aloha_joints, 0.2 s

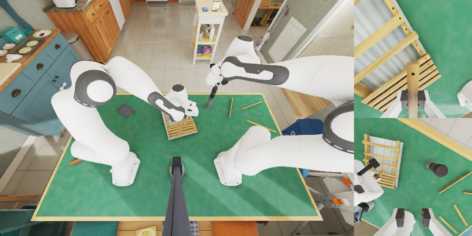R joints 53 -29 -39 141 -12 58 -5, 481 -258 1103, 3 16 -99, 46 -88 -12, 27. L joints 5 20 45 137 -10 22 -142, 371 -64 889, -6 -20 -98, -30 -93 21, 14. Head 0 60. Camera -93 0 1656, 50 0 -87, 0 -100 0
[0.081, 0.354, 0.788, 2.395, -0.178, 0.387, -2.471, 0.18, 0.926, -0.506, -0.682, 2.463, -0.206, 1.018, -0.079, 0.34, -0.001, 1.048]

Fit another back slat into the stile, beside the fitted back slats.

[-0.024, 0.385, 0.838, 2.351, -0.041, 0.380, -2.444, 0.00, 0.904, -0.512, -0.655, 2.490, -0.129, 0.952, 0.107, 0.33, -0.002, 1.049]
